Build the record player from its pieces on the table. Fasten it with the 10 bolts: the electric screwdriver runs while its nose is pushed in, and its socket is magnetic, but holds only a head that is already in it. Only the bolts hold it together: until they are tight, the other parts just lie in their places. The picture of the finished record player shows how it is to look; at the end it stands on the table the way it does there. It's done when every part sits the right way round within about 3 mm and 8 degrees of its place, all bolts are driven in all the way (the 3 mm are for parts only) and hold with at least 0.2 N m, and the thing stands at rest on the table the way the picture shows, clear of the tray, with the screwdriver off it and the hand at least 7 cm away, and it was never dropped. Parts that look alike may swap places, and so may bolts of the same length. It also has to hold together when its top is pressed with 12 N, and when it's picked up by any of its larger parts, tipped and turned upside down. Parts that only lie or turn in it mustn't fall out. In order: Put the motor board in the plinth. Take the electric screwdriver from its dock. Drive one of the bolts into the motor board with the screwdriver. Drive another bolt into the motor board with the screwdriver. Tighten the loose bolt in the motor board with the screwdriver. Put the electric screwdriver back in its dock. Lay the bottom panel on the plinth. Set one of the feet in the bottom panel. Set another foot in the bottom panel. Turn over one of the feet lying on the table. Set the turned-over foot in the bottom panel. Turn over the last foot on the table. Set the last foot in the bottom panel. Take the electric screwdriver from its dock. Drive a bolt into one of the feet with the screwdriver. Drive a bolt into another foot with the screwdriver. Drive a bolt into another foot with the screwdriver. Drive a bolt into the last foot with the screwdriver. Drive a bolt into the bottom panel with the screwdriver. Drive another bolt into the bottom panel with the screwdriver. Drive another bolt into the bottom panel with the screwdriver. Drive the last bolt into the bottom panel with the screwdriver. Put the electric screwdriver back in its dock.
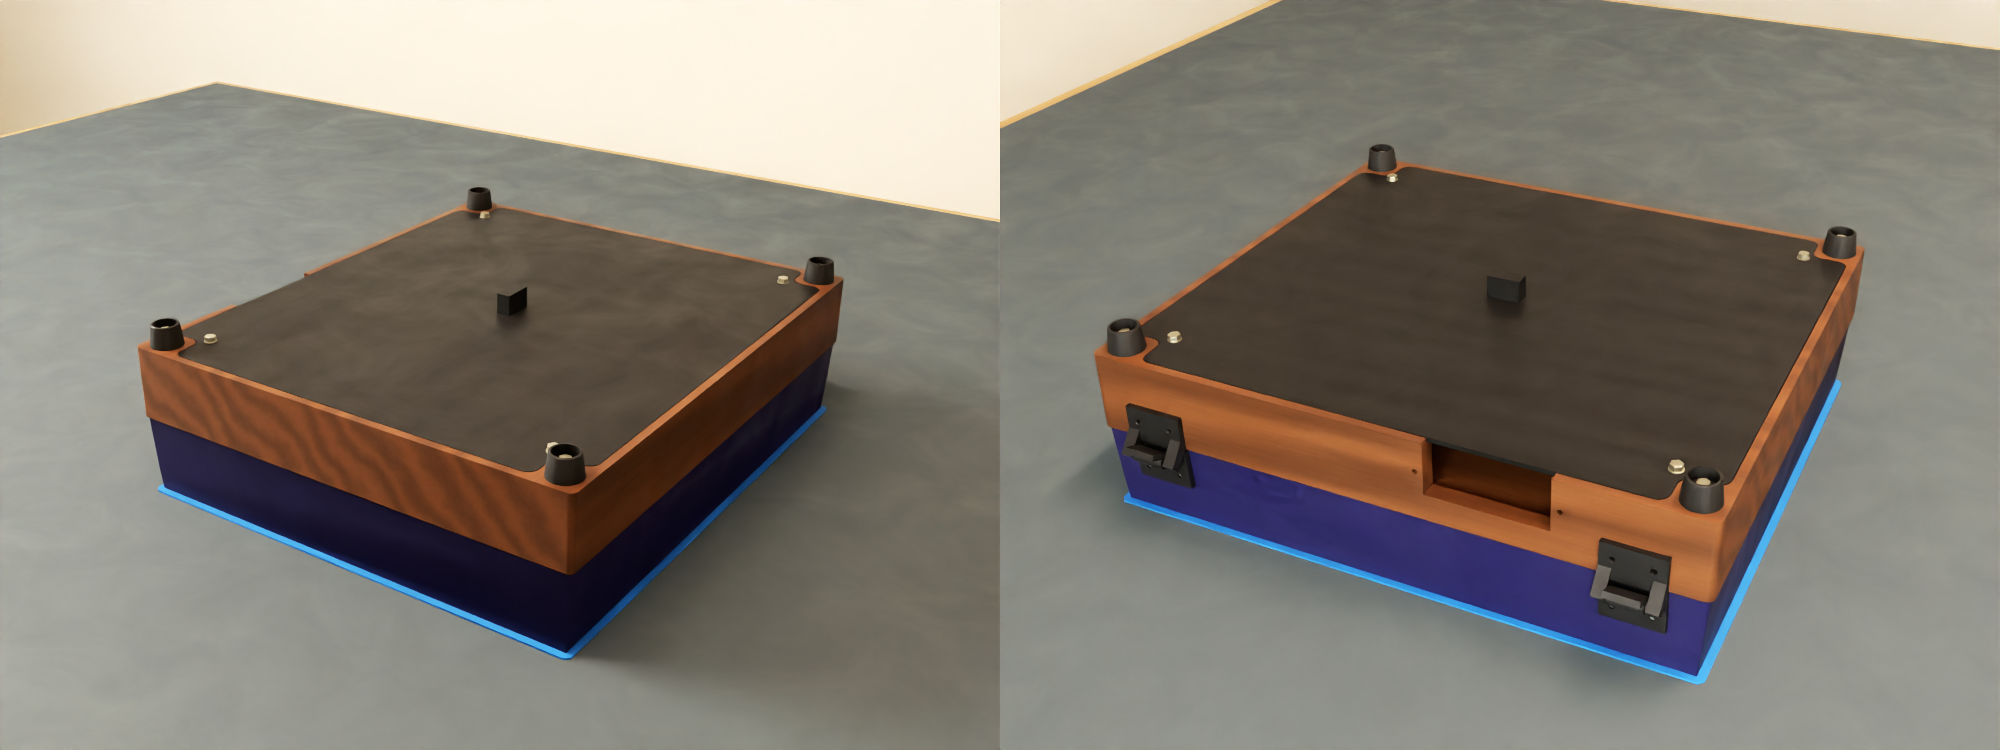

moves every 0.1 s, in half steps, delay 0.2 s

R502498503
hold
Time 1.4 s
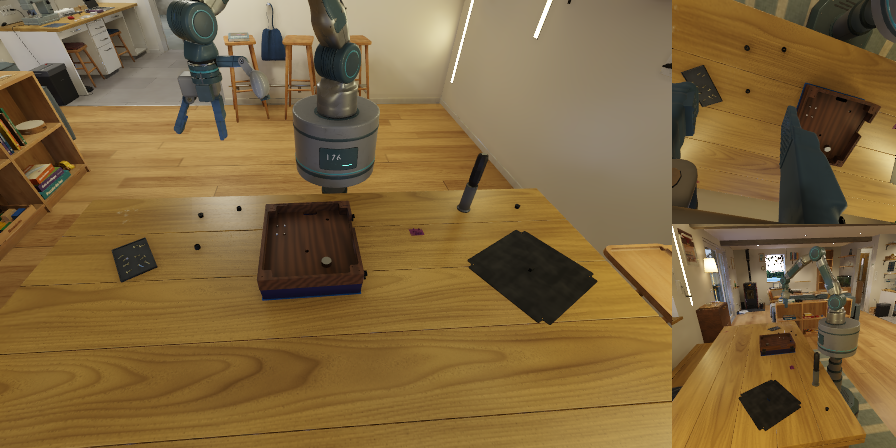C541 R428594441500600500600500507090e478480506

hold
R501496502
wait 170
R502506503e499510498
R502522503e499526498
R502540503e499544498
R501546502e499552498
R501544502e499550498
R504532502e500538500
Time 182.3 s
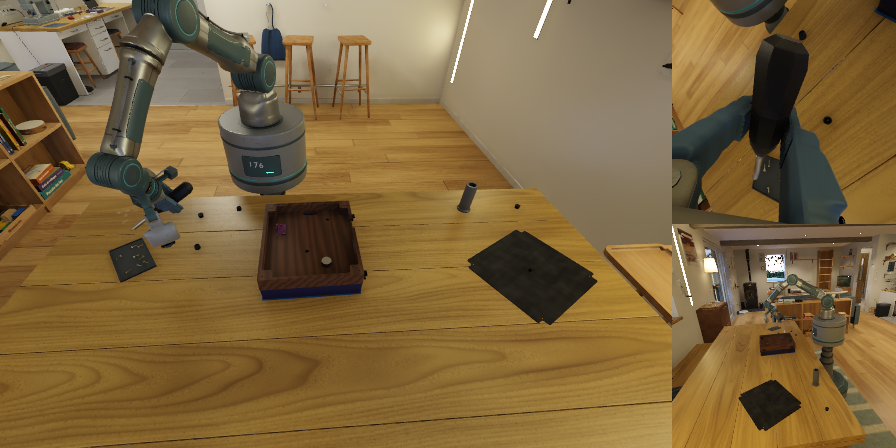C541 R393640427507583556551545427031e409528463

R596428487504516472500
R596432487504516472500
R596438487504516472500
R596444490504514472500
R591450491503514470500
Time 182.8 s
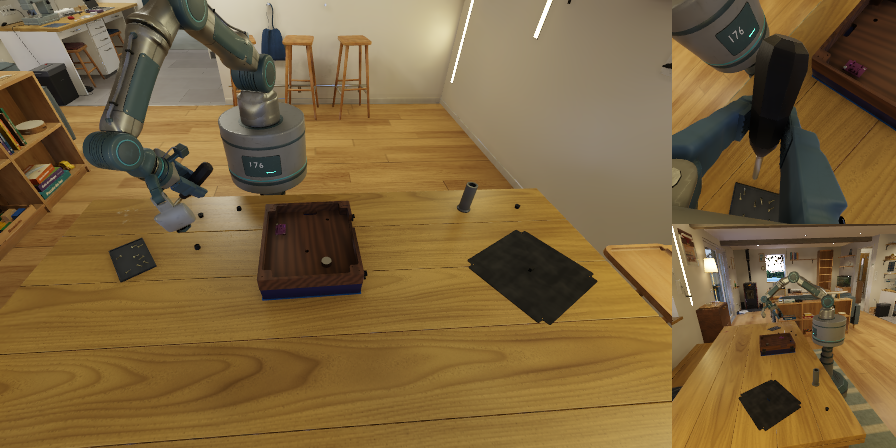C541 R417624424533577556550536421031e414522466

R588456493503516470500
R585460493501516469500
R586464494500516470500
R586472494500516470500
R584478494501516472500
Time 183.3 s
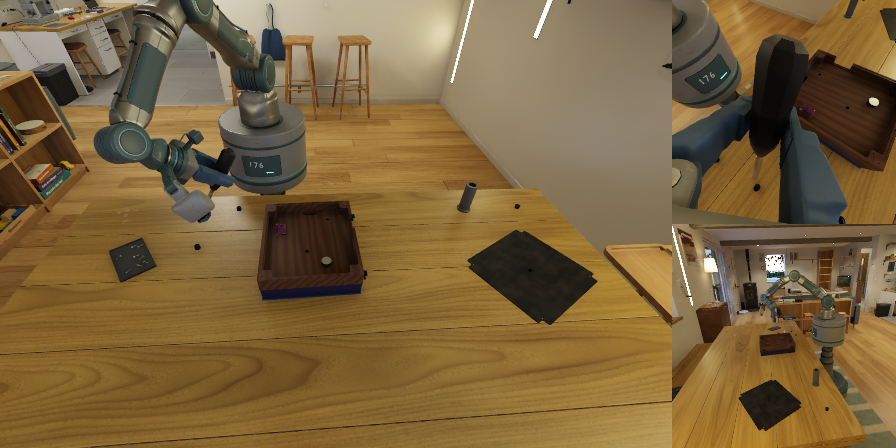C541 R439614421558564551547524415031e417520467

R582488495503514470500
R580494496500514470500
R580500496500516470500
R576504497498516471500
R571514501498516471500
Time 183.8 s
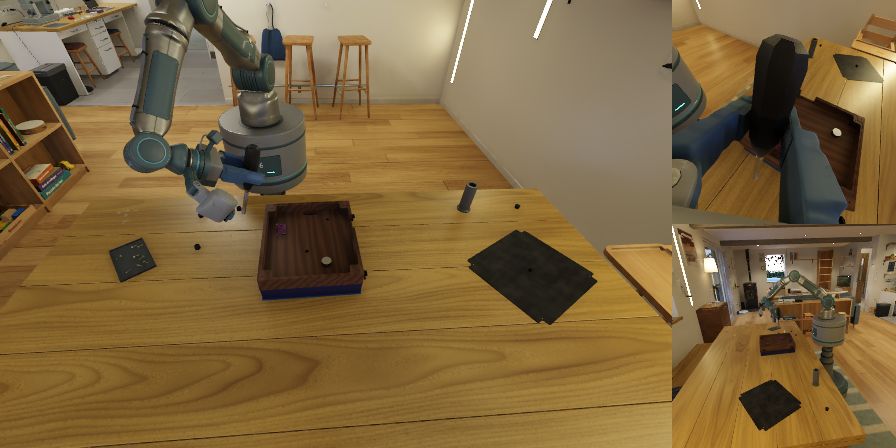C541 R460611419578547542541513410031e420521466

R565522503498514474500
R552530503500512480500
R537530502499508486500
R521524501501506492500
R510514500
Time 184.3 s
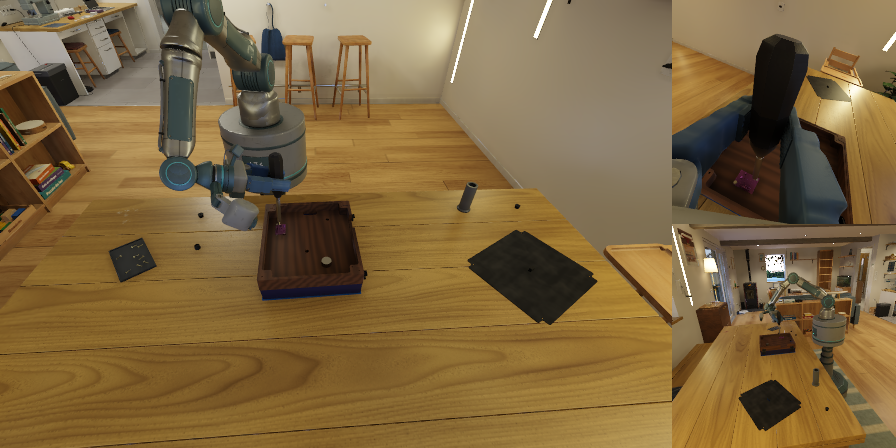C541 R475617419589531533533504406031e423525462

hold
R501500502
hold
hold
hold
hold
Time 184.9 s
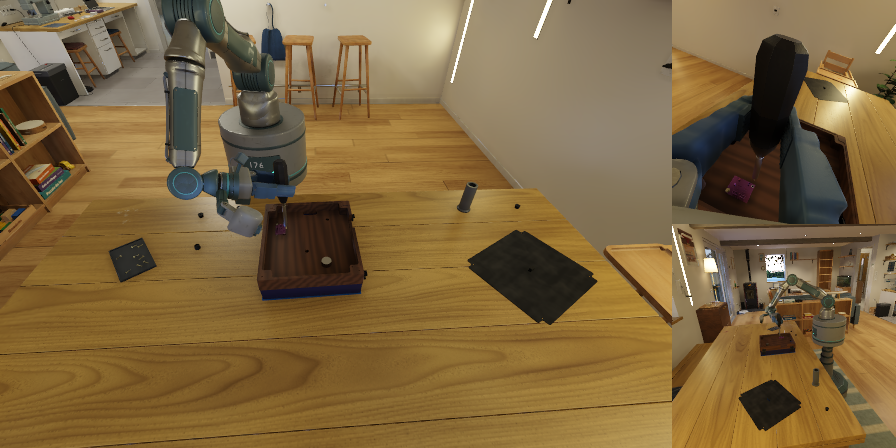C541 R477620419590529531532504405031e424528460

hold
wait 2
R500496503499500498500
hold
R500496503500500500500
hold
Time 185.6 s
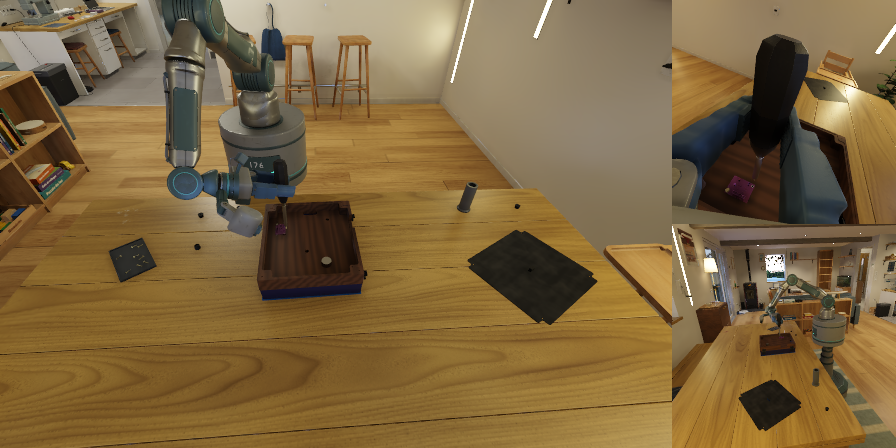C541 R477620419591529531532503405031e423528460

R501496502
hold
hold
hold
hold
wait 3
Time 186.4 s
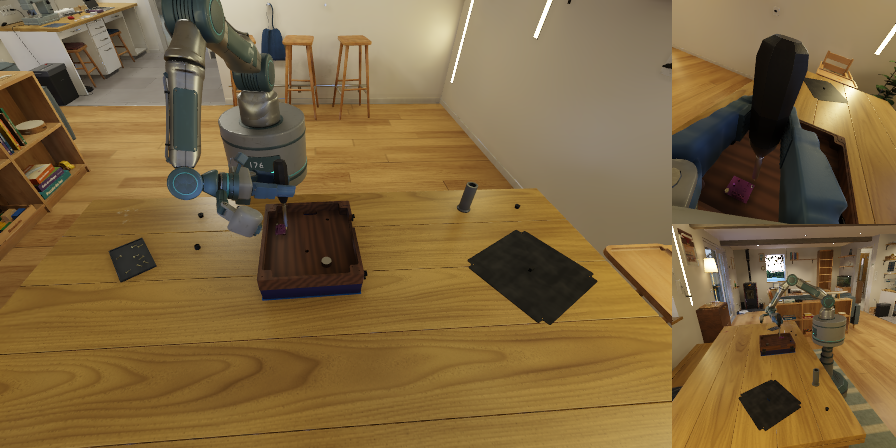C541 R477620419591529531532503405031e423528460

hold
hold
hold
hold
hold
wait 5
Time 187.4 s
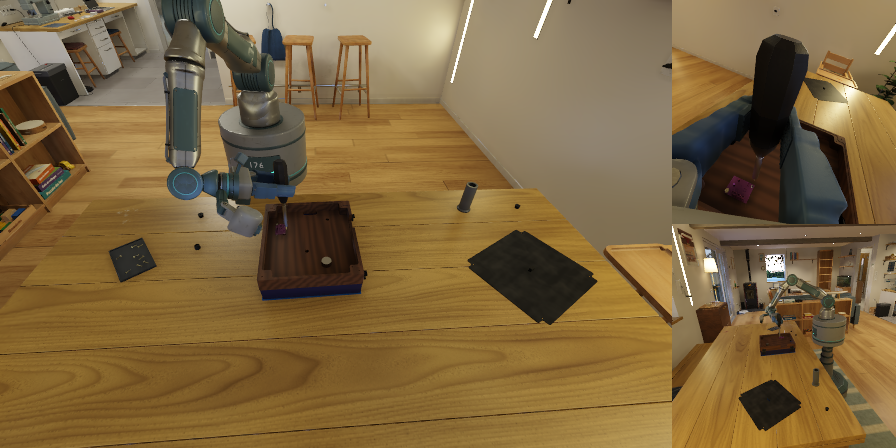C541 R477620419591529531532503405031e423528460

hold
hold
hold
hold
hold
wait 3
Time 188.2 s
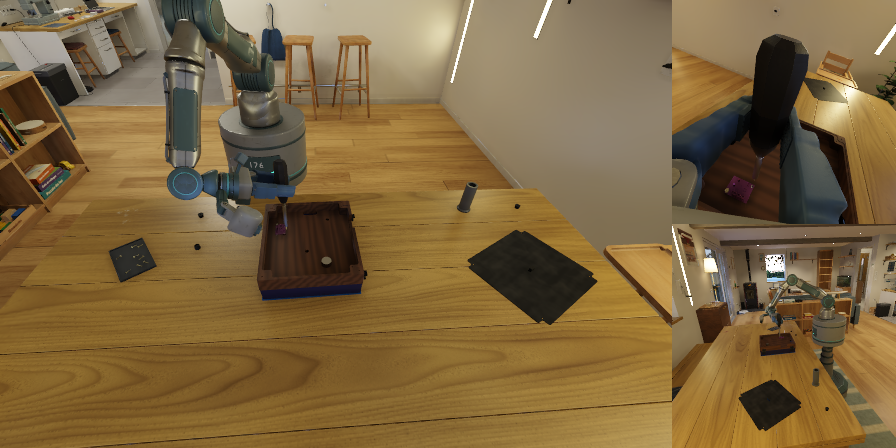C541 R477620419591529531532503405031e423528460

R500498503
R497500502
R493504500
R490506500499500498500
R491508502
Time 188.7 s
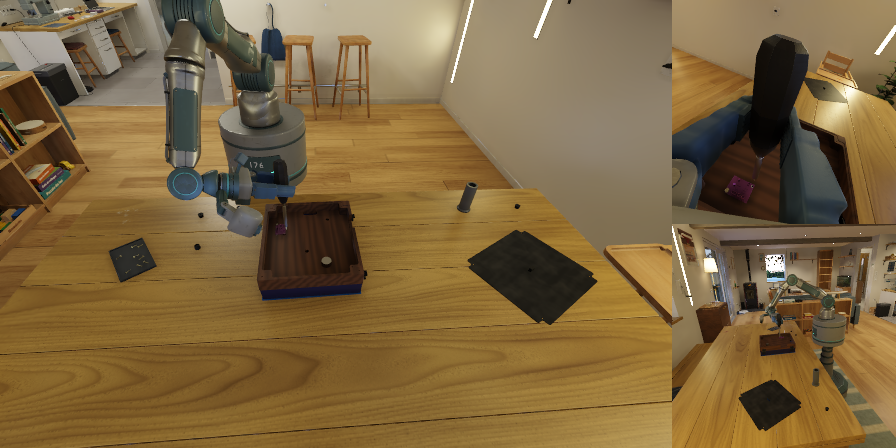C541 R476620419591529531532503405031e423529460

R494506502
R498502501
hold
hold
hold
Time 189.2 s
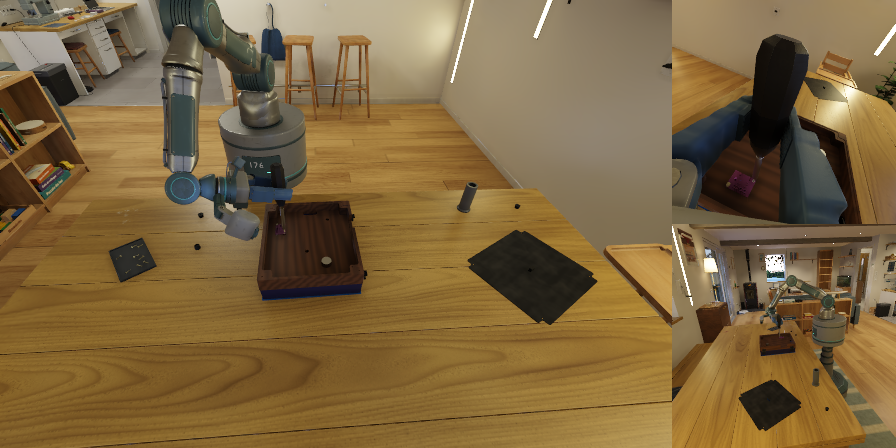C541 R475622419591528531532502405031e422531459

hold
hold
R500498503
R498498504
hold
hold
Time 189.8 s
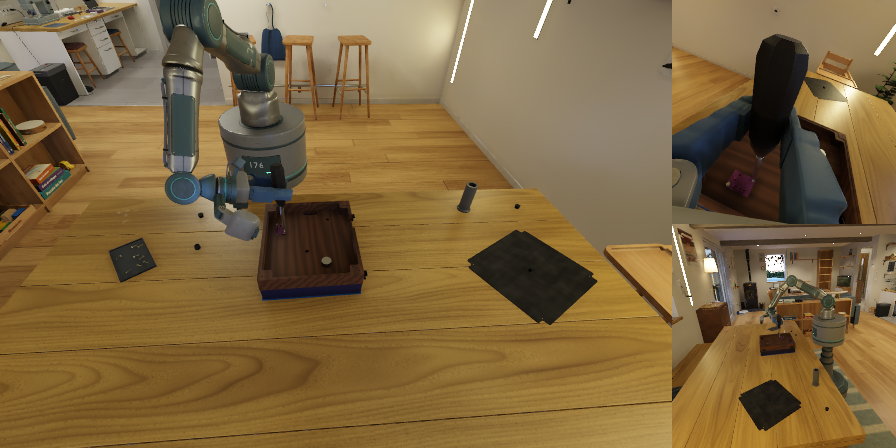C541 R475623419591528531532502405031e422531459

R500496503
hold
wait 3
R501498504
R501500504
R500500503
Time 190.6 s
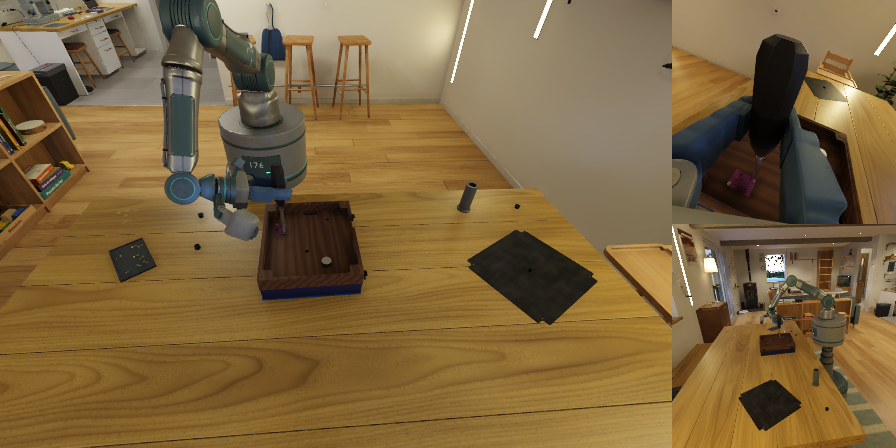C541 R474623419591528531532502405031e422531459

R500500500
hold
R501500502
hold
R501500502
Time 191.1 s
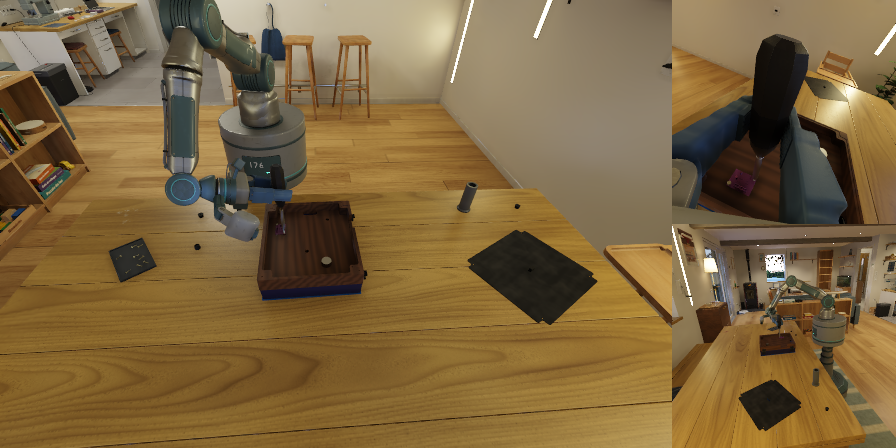C541 R474623419591528531532502405031e422531459

R501500502
R500502503
R500502503
hold
R500500500
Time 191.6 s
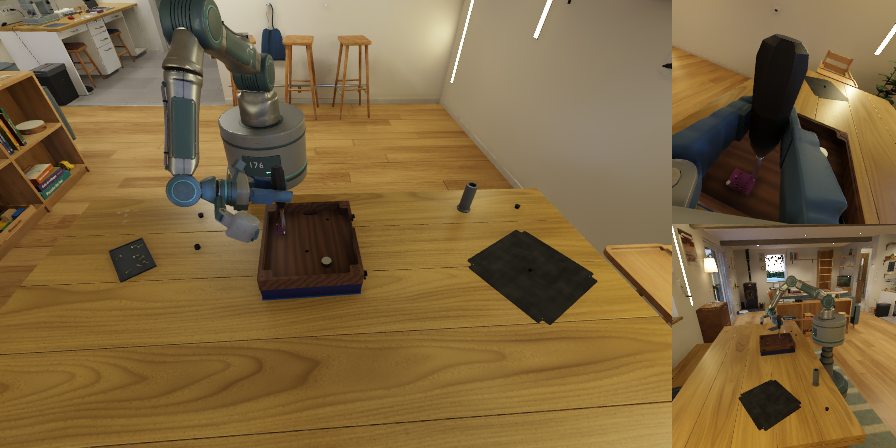C541 R474624419591528531532502405031e422532458

R498502501
R500502503
R501500504
R500496503
hold
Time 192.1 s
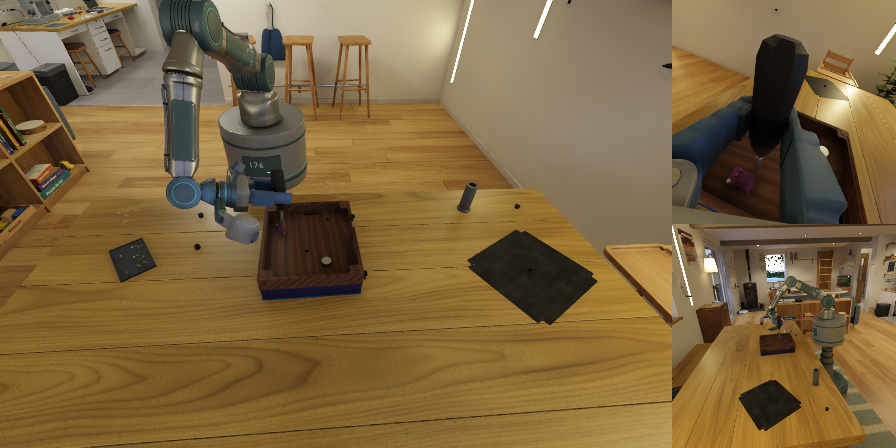C541 R474626419591528531532502405031e422533458

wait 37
R501498502
hold
R501498502
R501500502
R504498502
hold
R504498505
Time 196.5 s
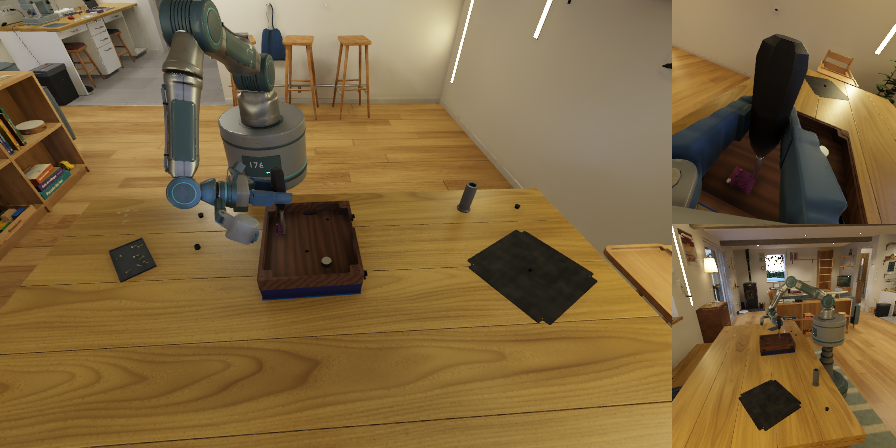C541 R474626419591528531532503405031e422533458

hold
R499496506
hold
R498498504
R498498501
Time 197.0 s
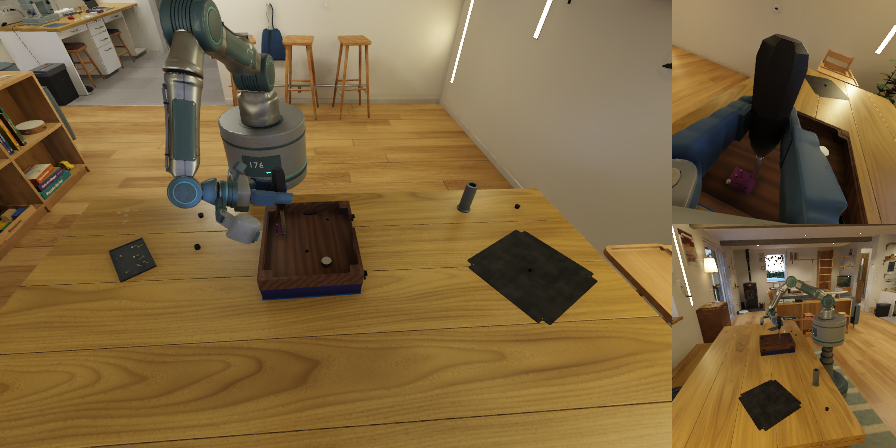C541 R475626419591528531532502405031e422532458

hold
R500498500
R500498500
hold
R502498503
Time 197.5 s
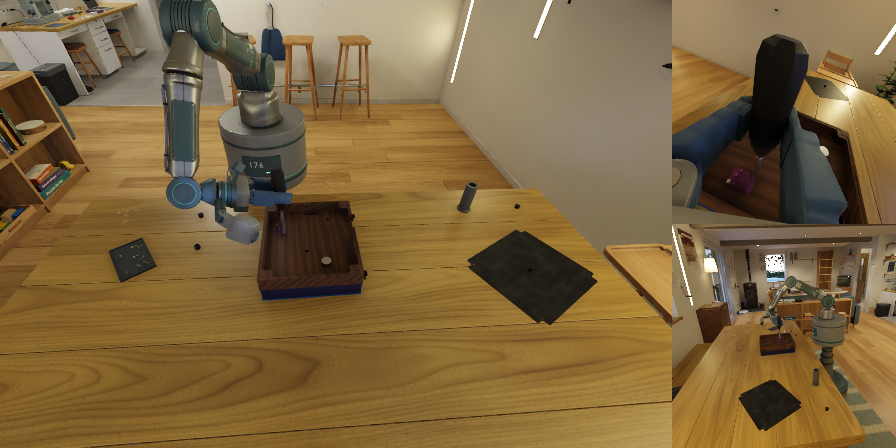C541 R474626419591528531532502405031e422533458

hold
hold
R500496503
hold
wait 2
R501500502
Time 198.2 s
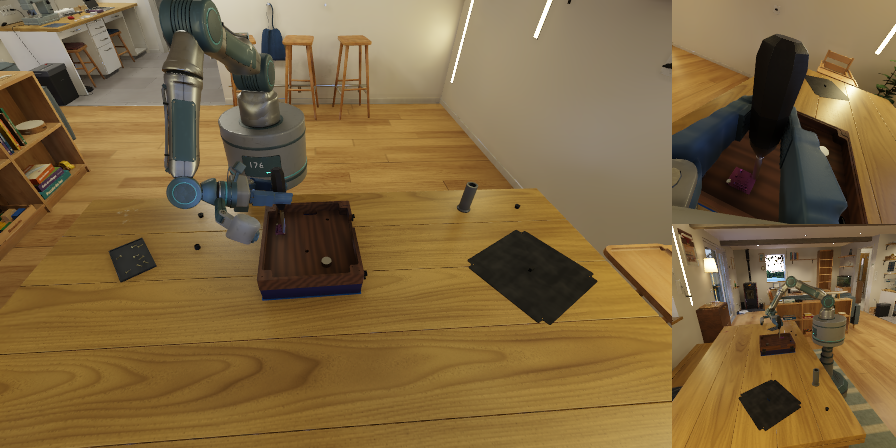C541 R474626419591528531532502405031e422533458

R501504502
R500508503
R500508503
R500508503
hold
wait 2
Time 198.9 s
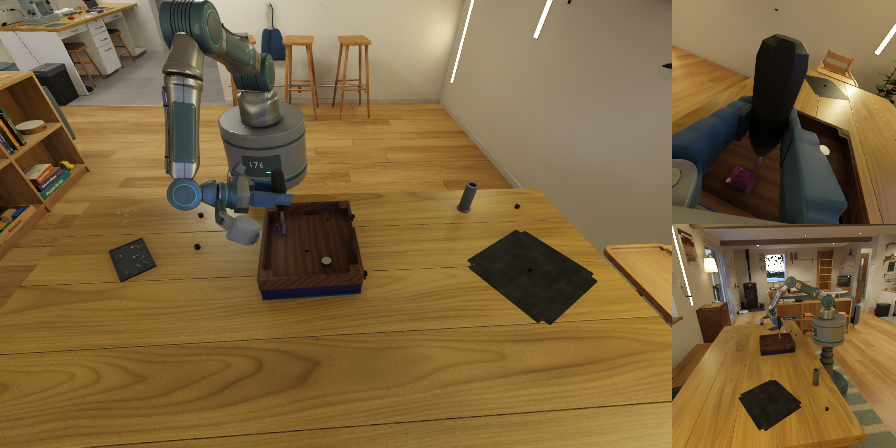C541 R474627419591528531532502405031e422534457

hold
hold
hold
hold
hold
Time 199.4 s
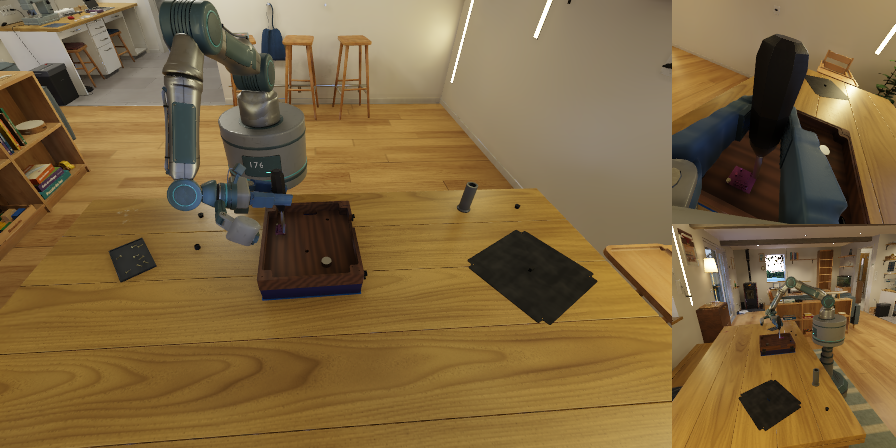C541 R474627419591528531532502405031e422534457

hold
hold
hold
hold
hold
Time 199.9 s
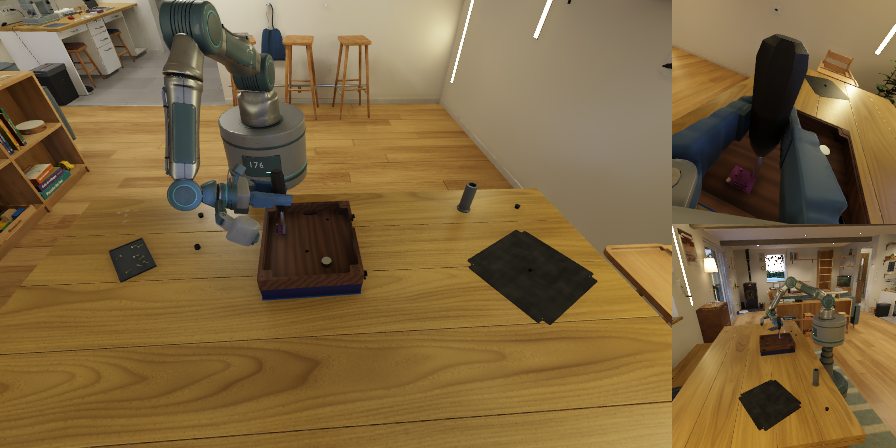C541 R474627419591528531532502405031e422534457

R501504502
hold
hold
hold
hold
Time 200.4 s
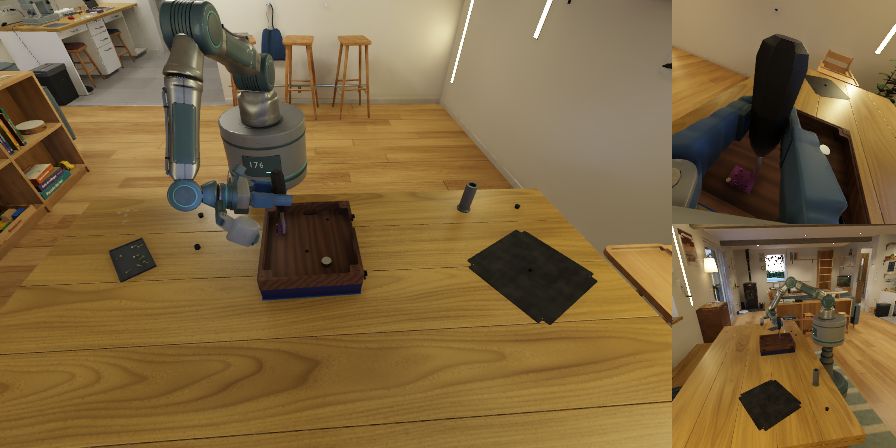C541 R474627419591528531532503405031e422534457

hold
hold
hold
hold
hold
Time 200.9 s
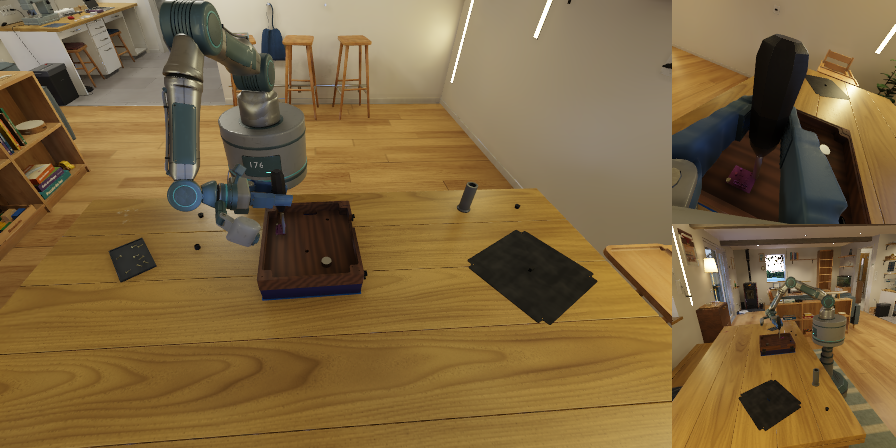C541 R474627419591528531532503405031e422534457

R500504503
hold
hold
hold
hold
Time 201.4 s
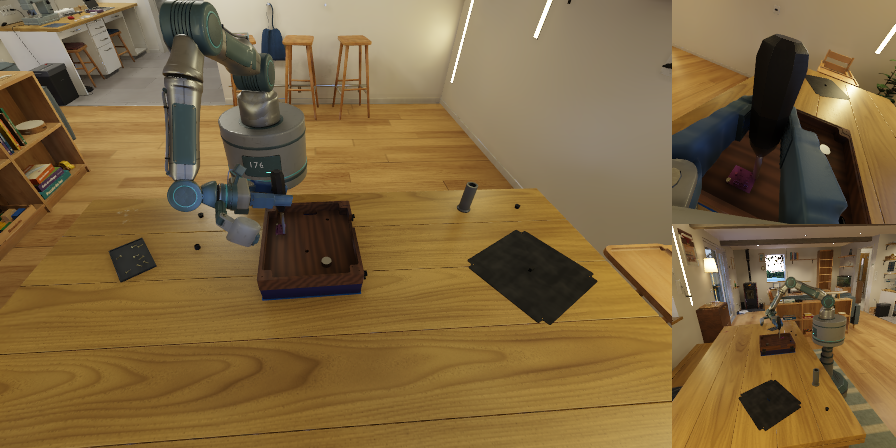C541 R474627419591528531532503405031e422534457

hold
hold
hold
hold
R502504503
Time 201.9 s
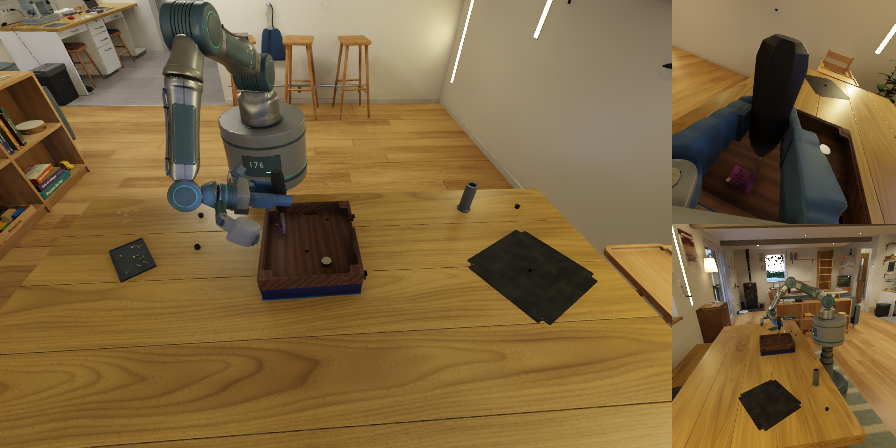C541 R474627419591528531532503405031e422534457

hold
hold
R500502503
hold
hold
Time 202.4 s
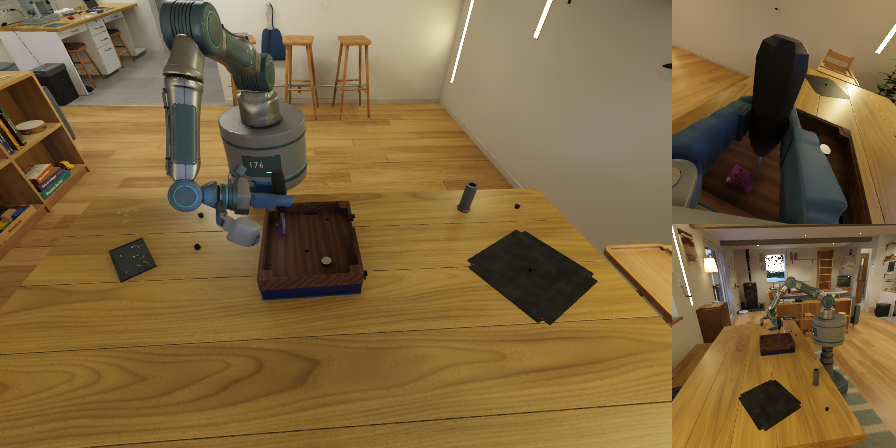C541 R474628419591528531532503405031e422534457

hold
R501504502
hold
hold
hold
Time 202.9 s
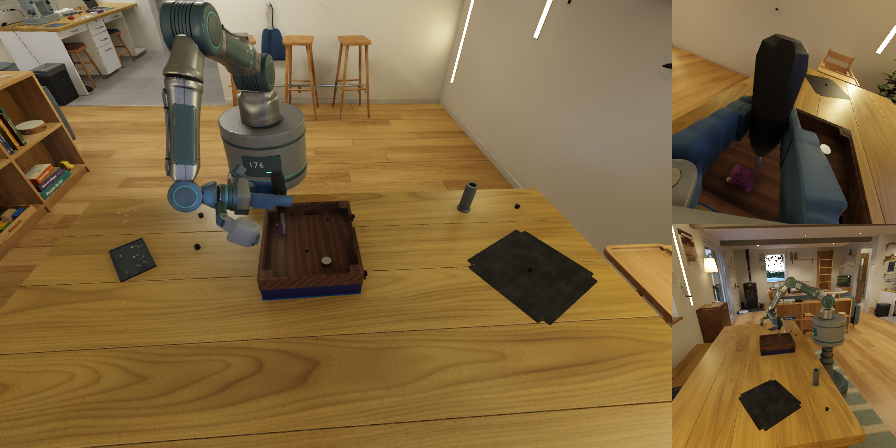C541 R474628419591528531532503405031e422535457

hold
hold
hold
hold
hold
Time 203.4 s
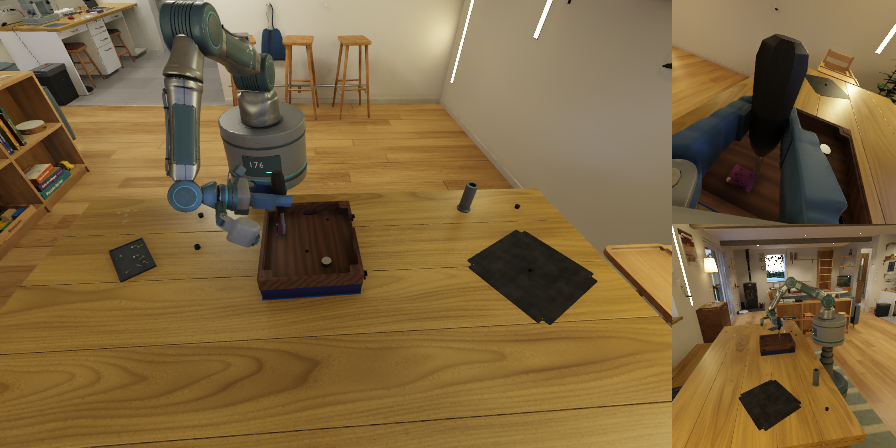C541 R474628419591528531532503405031e422535457

hold
hold
hold
hold
hold
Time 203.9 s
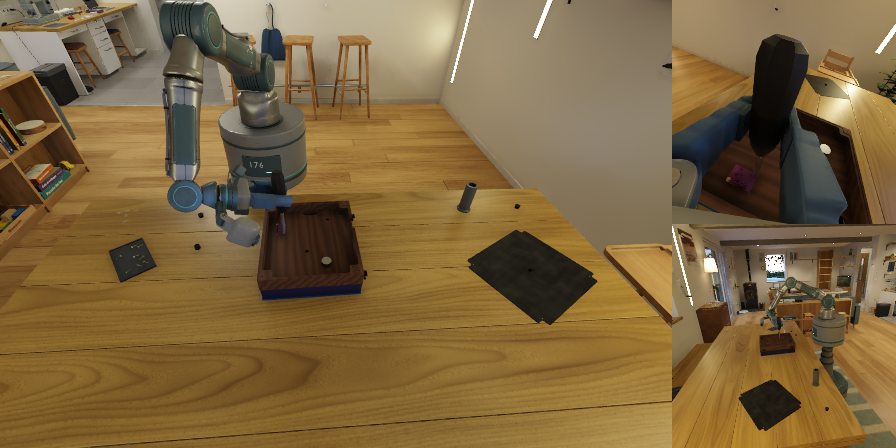C541 R474628419591528531532503405031e422535457

hold
hold
hold
hold
hold
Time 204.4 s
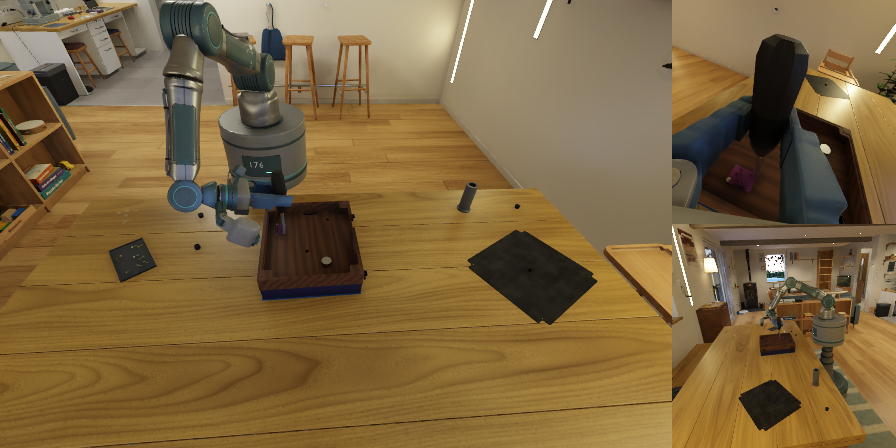C541 R474628419591528531532503405031e422535457

hold
hold
hold
hold
hold
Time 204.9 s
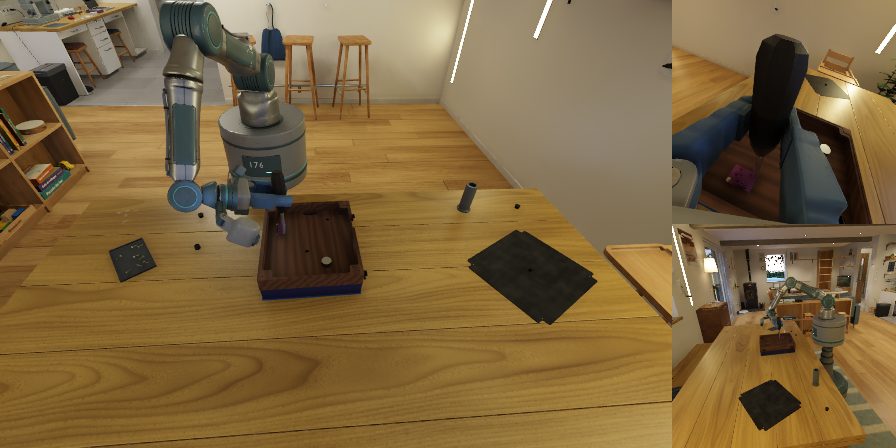C541 R474628419591528531532503405031e422535457

hold
hold
hold
hold
hold
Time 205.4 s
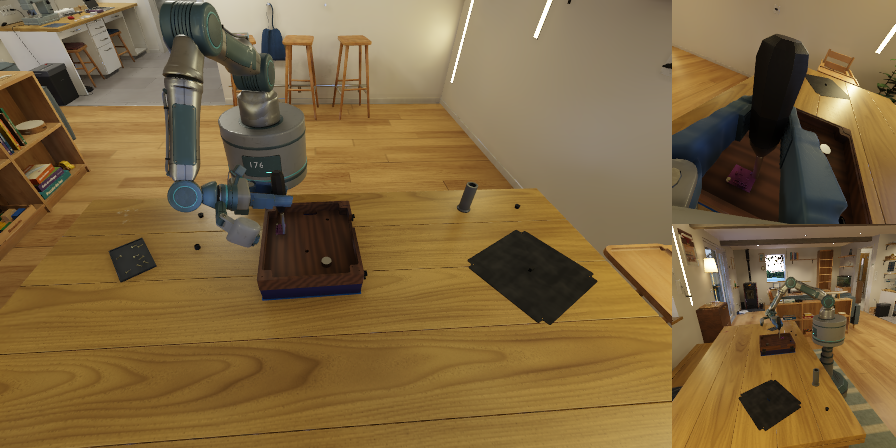C541 R474628419591528531532503405031e422535457

hold
hold
hold
hold
hold
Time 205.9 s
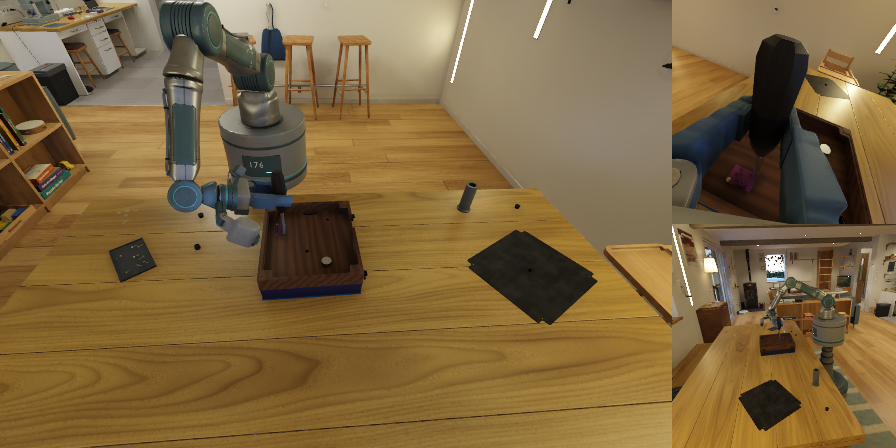C541 R474628419591528531532503405031e422535457

hold
hold
R500496503
R500486503
R500478503
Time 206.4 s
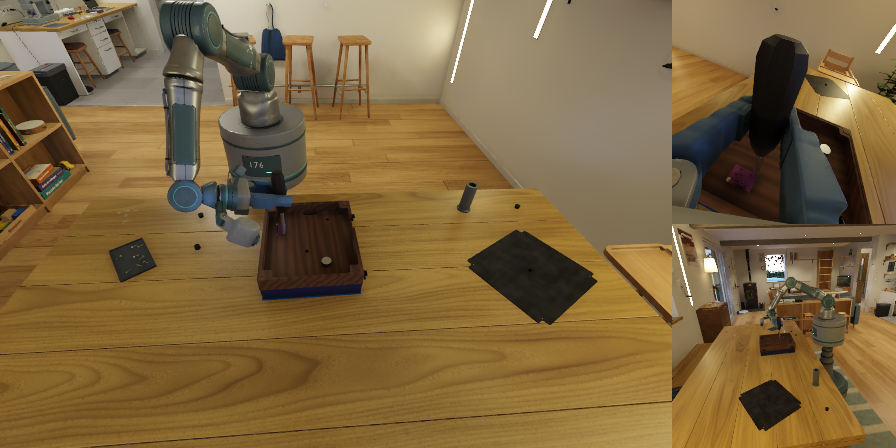C541 R474628419591528531532503405031e422535457

R500474503
R497470510
R492466519
R487468525
R482478532
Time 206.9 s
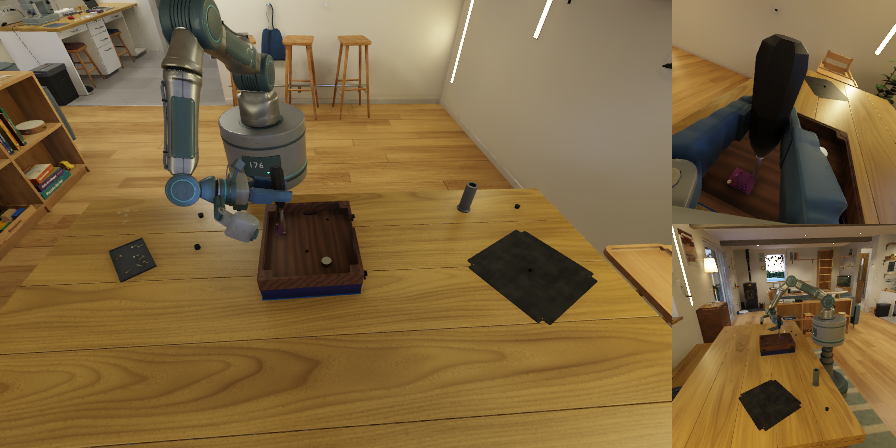C541 R474623420591528531532502405031e421529460

R485492529
R487500523
R494502515
R496500508
hold
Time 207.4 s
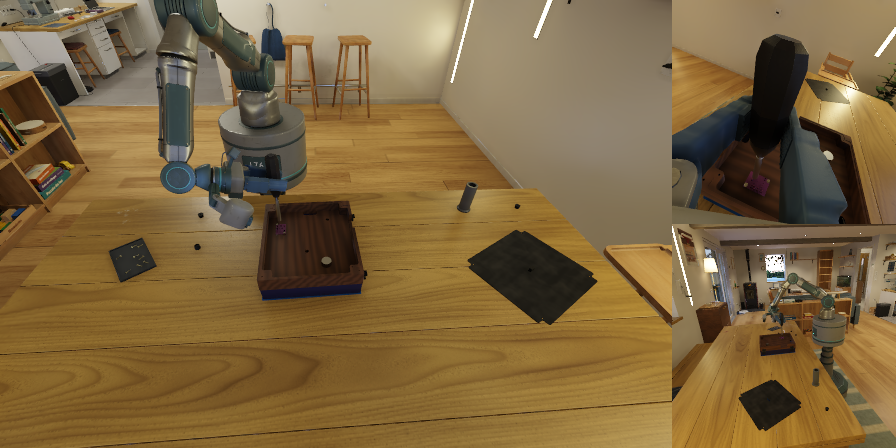C541 R470620426591528531532502405031e419526462

hold
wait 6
R500500503
R496504505
R493510508501500502500
R490516510
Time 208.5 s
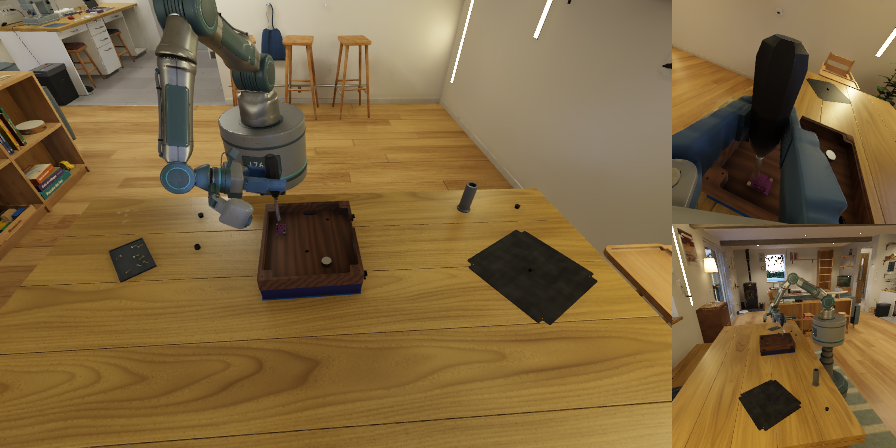C541 R470621426591528531532502405031e419526462

R492516509
R496510505
R500504503
hold
hold
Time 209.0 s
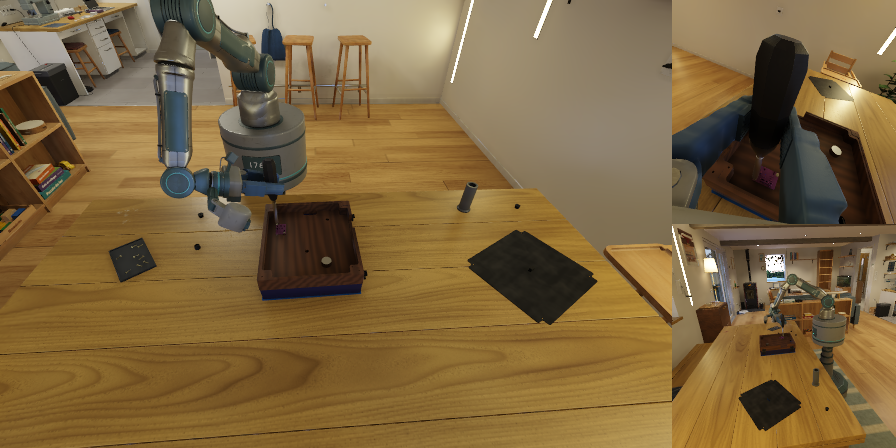C541 R468624428591528531532503405031e418528461

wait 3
R501498502
hold
R500500500
hold
R500500503
R500500503
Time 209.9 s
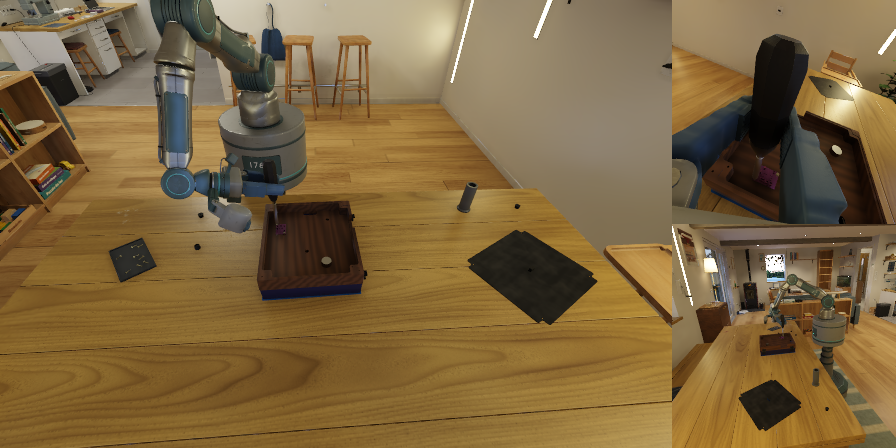C541 R468625427591528531532503405031e418529461

R500500503
R501500502
R501502502
R501502502
R501496502
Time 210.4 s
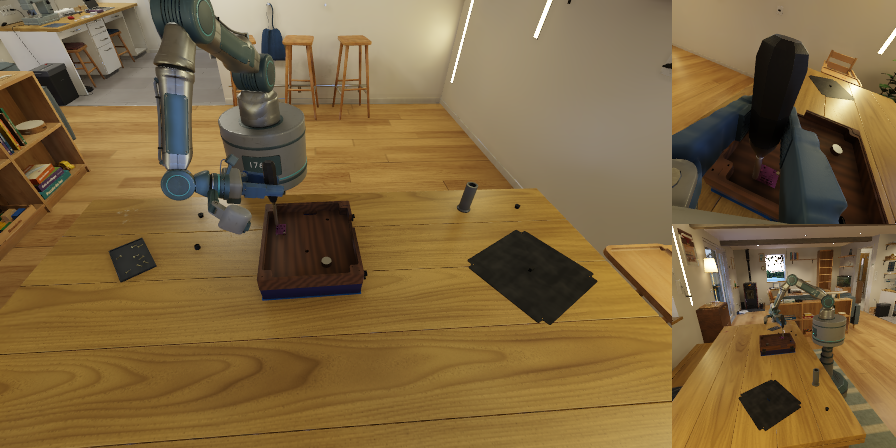C541 R468626427591528531532503405031e418529460

hold
hold
hold
R500496503
hold
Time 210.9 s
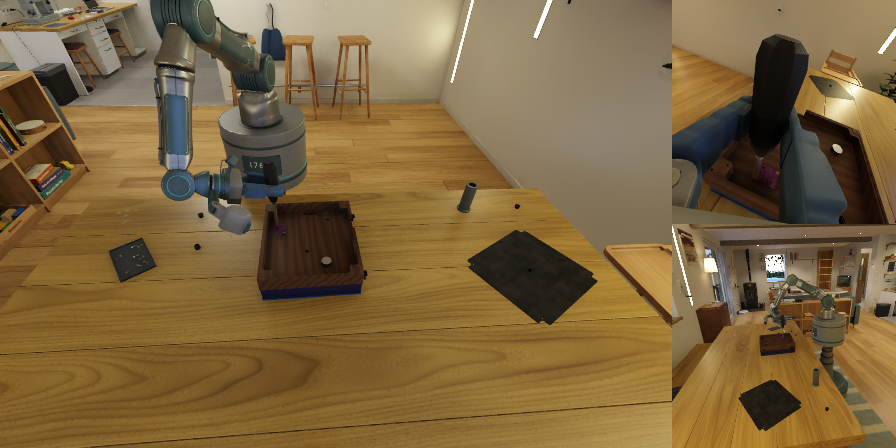C541 R468626427591528531532503405031e418529460

hold
R500498503
R500502503
R501506502
R501510502
R502510503
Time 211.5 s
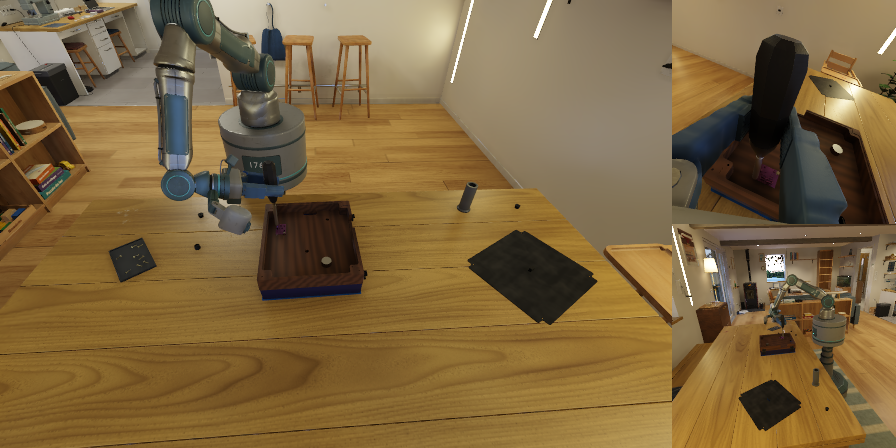C541 R468626427591528531532503405031e417530460

R502508503
hold
hold
hold
hold
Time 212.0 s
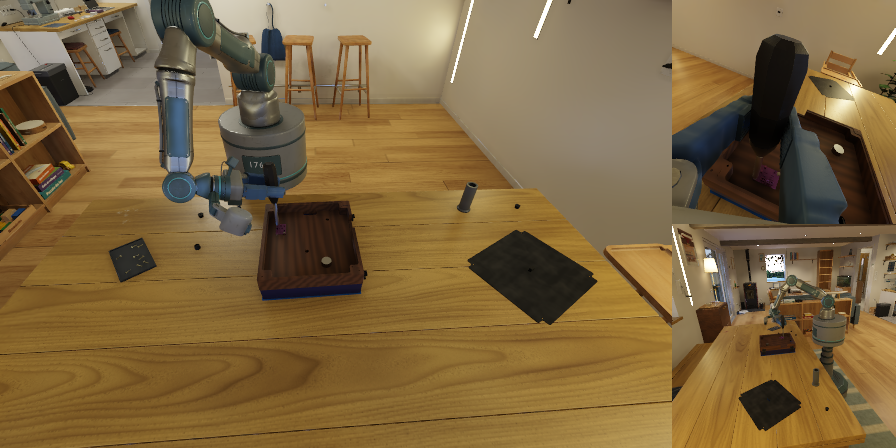C541 R468627427591527531532503405031e417530460

hold
hold
hold
hold
hold
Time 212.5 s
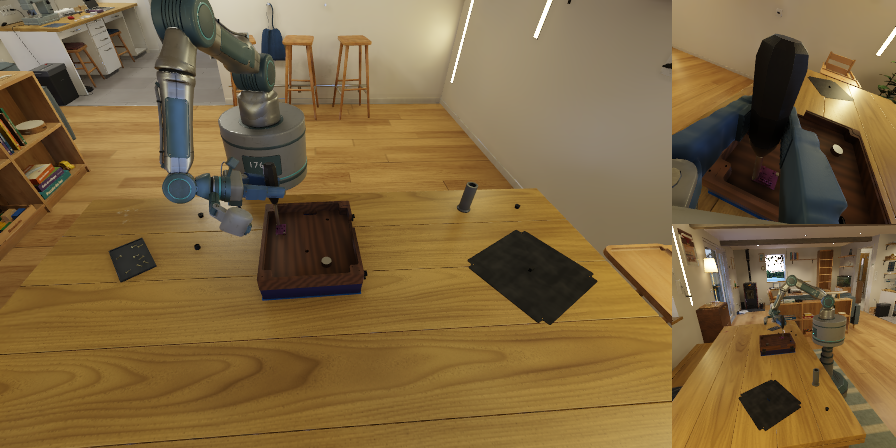C541 R468627427591528531532503405031e418530460

hold
hold
hold
R500502503
R502492503
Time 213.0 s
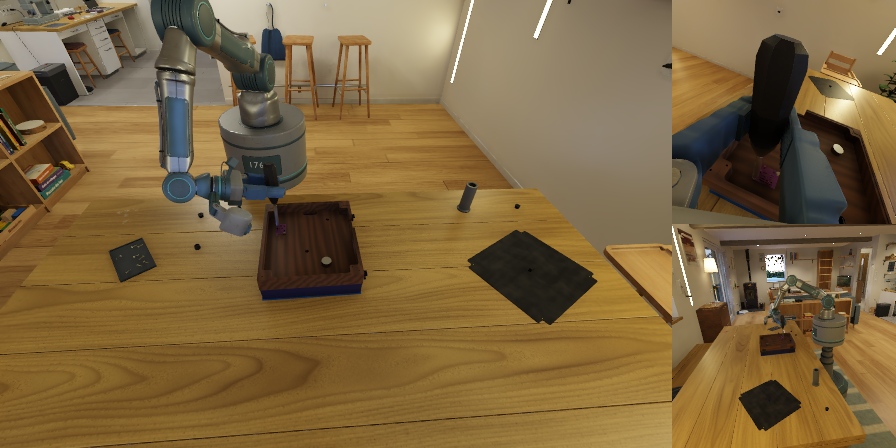C541 R468627427591528531532503405031e417530460

R501488502
hold
hold
hold
hold
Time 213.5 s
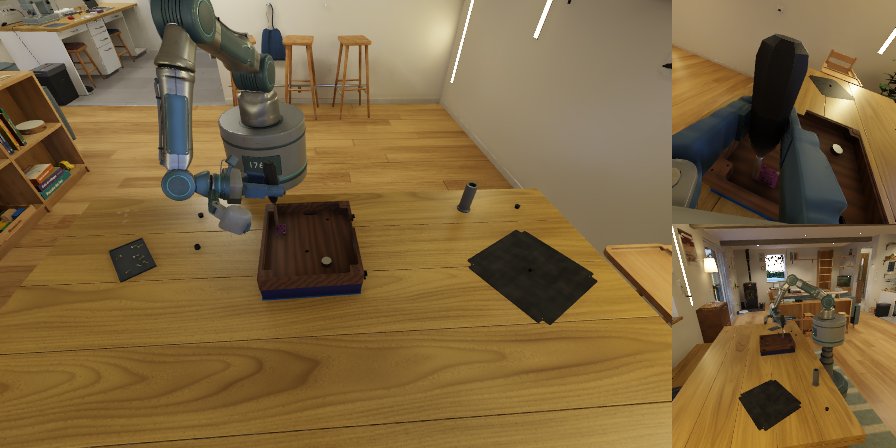C541 R468626427591528531532503405031e418529460

hold
hold
hold
R501498502
R501498504
hold
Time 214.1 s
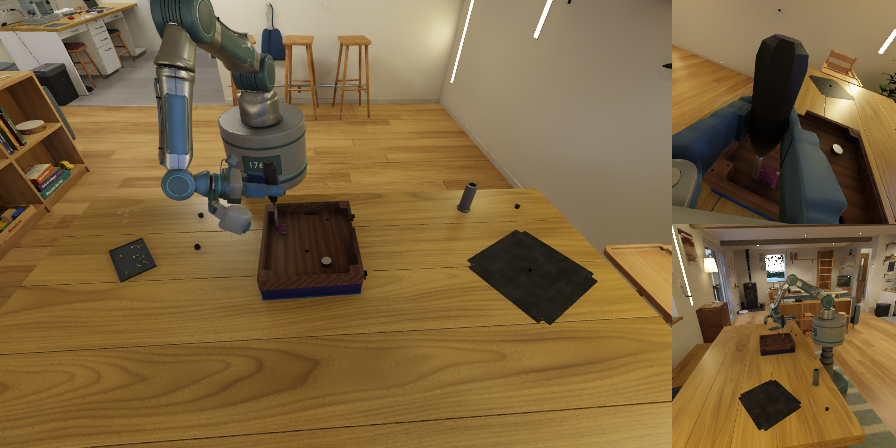C541 R468626428591528531532503405031e418529461

R499498506
R498500504
R498500501
hold
R501498502
